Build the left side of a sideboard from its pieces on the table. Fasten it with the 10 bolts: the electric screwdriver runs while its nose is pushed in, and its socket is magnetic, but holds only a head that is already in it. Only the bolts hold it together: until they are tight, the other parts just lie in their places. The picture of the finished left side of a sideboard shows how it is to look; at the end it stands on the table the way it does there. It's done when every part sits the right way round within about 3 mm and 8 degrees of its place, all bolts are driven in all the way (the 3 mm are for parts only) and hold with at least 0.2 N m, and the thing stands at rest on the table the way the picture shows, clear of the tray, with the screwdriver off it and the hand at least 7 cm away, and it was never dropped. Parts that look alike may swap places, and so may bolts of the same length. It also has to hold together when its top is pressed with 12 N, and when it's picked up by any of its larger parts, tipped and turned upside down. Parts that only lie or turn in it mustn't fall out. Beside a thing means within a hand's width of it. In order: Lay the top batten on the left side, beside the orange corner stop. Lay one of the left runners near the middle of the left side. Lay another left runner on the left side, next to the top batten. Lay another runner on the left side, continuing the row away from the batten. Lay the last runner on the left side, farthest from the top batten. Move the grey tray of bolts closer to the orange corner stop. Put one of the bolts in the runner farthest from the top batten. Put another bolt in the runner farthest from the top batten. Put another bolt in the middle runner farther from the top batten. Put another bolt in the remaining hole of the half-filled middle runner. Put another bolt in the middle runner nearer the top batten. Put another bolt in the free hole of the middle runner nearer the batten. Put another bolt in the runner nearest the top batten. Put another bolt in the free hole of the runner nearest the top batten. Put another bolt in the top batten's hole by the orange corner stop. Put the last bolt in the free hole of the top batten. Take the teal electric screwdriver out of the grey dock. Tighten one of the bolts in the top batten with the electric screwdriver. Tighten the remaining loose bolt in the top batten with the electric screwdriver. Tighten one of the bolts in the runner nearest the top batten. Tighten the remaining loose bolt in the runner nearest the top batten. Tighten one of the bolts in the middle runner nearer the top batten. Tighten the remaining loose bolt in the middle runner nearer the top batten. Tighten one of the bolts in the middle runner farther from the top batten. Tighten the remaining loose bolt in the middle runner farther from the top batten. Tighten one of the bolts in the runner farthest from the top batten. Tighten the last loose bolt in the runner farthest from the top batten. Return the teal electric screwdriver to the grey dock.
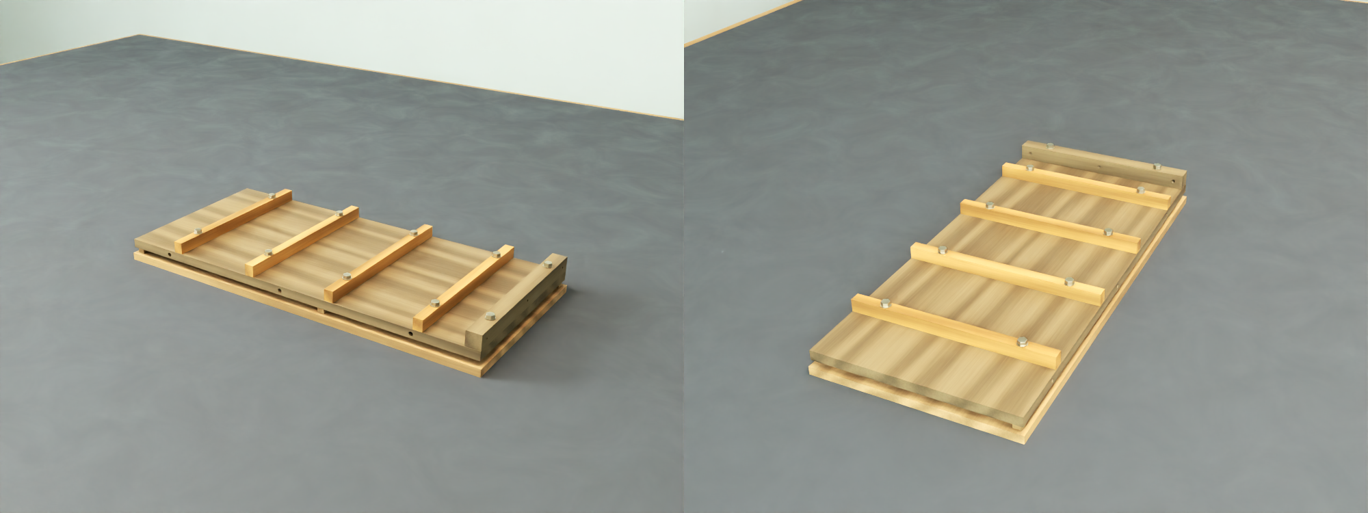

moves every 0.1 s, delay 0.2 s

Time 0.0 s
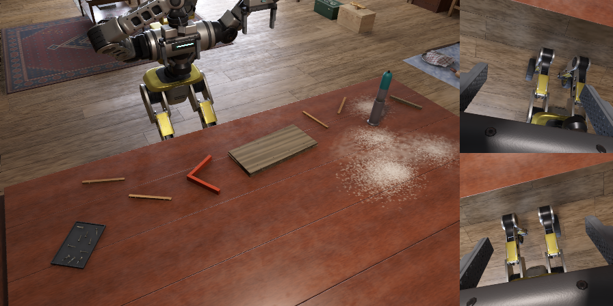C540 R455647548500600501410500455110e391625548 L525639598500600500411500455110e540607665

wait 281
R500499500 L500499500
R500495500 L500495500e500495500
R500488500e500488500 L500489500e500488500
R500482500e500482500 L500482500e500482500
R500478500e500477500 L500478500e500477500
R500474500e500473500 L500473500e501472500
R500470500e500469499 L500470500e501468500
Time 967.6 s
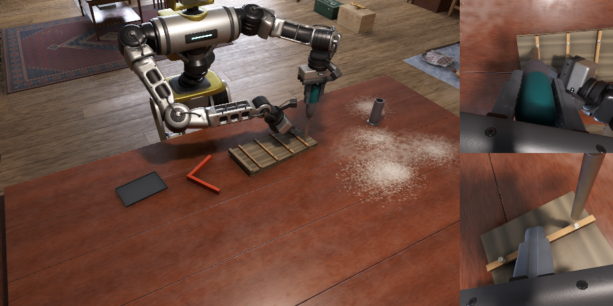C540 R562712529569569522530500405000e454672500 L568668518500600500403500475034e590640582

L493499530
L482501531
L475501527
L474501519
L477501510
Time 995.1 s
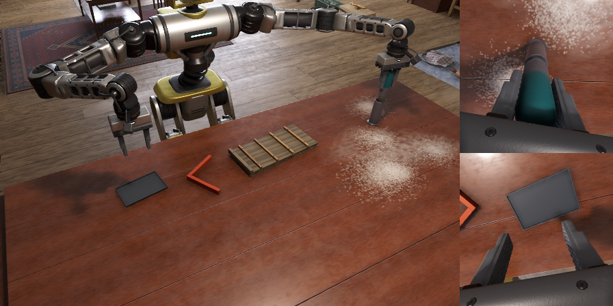C540 R427678464501600500410501457060e363635494 L644677556501600499403501474034e590632603

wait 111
L500509500
hold
hold
hold
hold
hold
hold
hold
hold
hold
hold
hold
hold
hold
hold
hold
hold
hold
hold
hold
hold
hold
hold
hold
hold
hold
hold
hold
hold
hold
hold
hold
hold
hold
hold
hold
hold
hold
hold
hold
hold
hold
hold
hold
hold
hold
hold
hold
L500508500
L500507500
L500504500
L500501500
L500499500
L499498501
L498497502
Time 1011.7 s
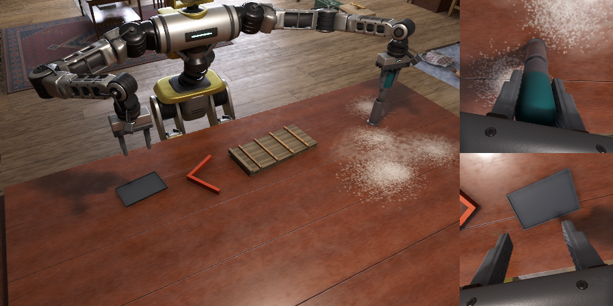C540 R427678464501600500410501457060e363635494 L645677556500600500403500475034e590632603

L498499502
L499501501
L500502500
L500503500
L500503500
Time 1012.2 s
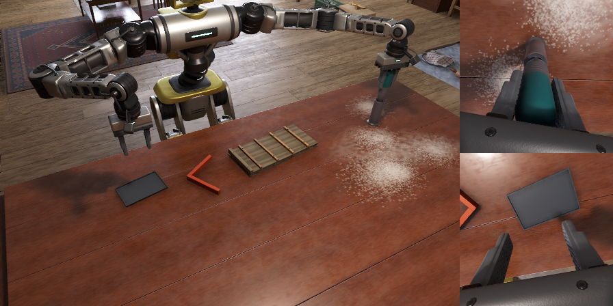C540 R427677464501600500410501457060e363635494 L644678556500600500403500475034e590631604

L500503500
hold
L500501500
hold
hold
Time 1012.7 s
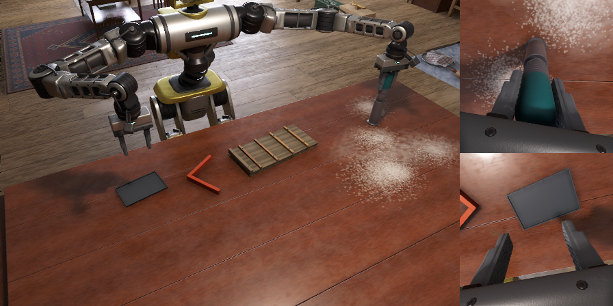C540 R427677464501600500410501457060e363635494 L644679556500600500403500475034e590632604

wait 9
L500500500500500500536
hold
hold
L500500500
hold
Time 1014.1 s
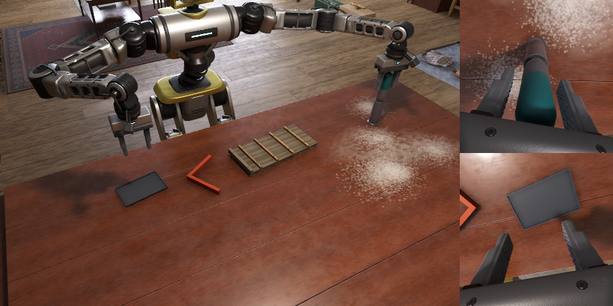C540 R427678464501600500410501457060e363635494 L644679556500600500403500475070e590632603

L499496500
L499492500
L500484501
L500476501
L500469500
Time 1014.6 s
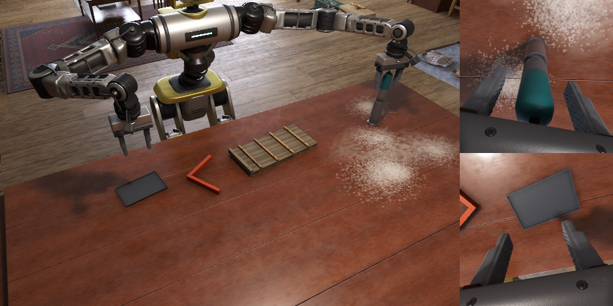C540 R427678464501600500410501457060e363635494 L644677556500600500403500475070e590632604

L501465499
L501467499
L500472500
L500481500
L500489500
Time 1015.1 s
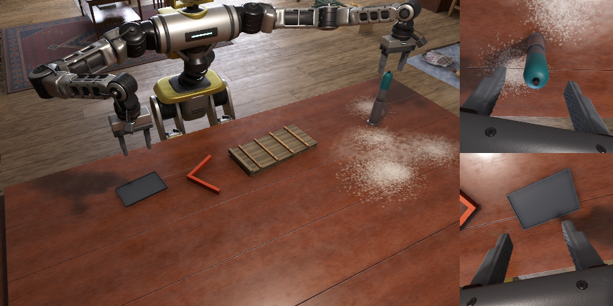C540 R427678464501600500410501457060e363635494 L644659556500600500403500475070e591628599

L500495500
hold
hold
hold
hold
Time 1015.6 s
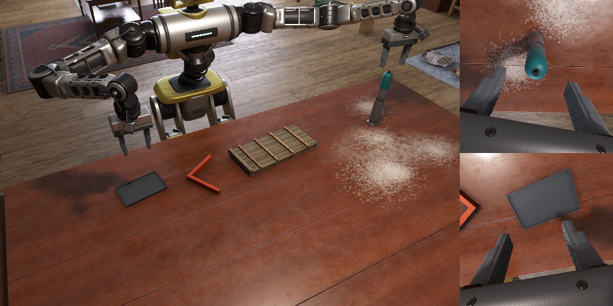C540 R427678464501600500410501457060e363635494 L644656556500600500403500475070e591627598

hold
hold
hold
hold
hold
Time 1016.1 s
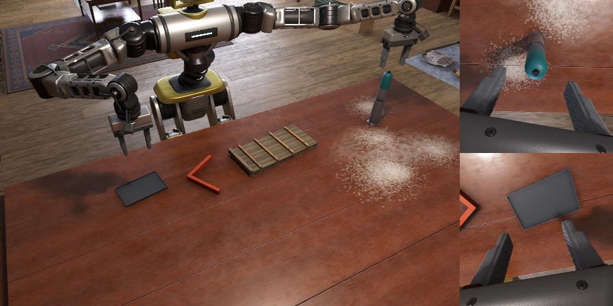C540 R427678464501600500410501457060e363635494 L644656556500600500403500475070e591627598

done
